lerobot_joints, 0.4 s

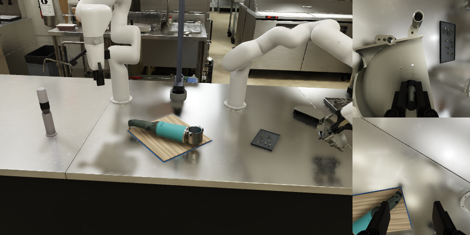R joints 0 -27 0 137 0 70 60, 399 -330 261, 0 0 -100, -87 -49 0, 60. L joints -44 49 -10 66 26 99 -84, 473 683 116, -7 -61 -79, -44 -69 57, 13. Camera 1468 48 674, -88 -3 -48, -5 100 3
{"right_j1.pos": 0.0, "right_j2.pos": -26.8, "right_j3.pos": -0.2, "right_j4.pos": 136.9, "right_j5.pos": 0.1, "right_j6.pos": 69.8, "right_j7.pos": 60.2, "right_grip.pos": 67, "left_j1.pos": -43.7, "left_j2.pos": 48.6, "left_j3.pos": -10.1, "left_j4.pos": 66.3, "left_j5.pos": 26.4, "left_j6.pos": 99.2, "left_j7.pos": -84.1, "left_grip.pos": 14}

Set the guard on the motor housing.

{"right_j1.pos": 0.0, "right_j2.pos": -26.8, "right_j3.pos": -0.2, "right_j4.pos": 136.9, "right_j5.pos": 0.1, "right_j6.pos": 69.8, "right_j7.pos": 60.2, "right_grip.pos": 67, "left_j1.pos": -41.5, "left_j2.pos": 44.4, "left_j3.pos": -11.1, "left_j4.pos": 72.8, "left_j5.pos": 26.4, "left_j6.pos": 96.1, "left_j7.pos": -80.9, "left_grip.pos": 0}
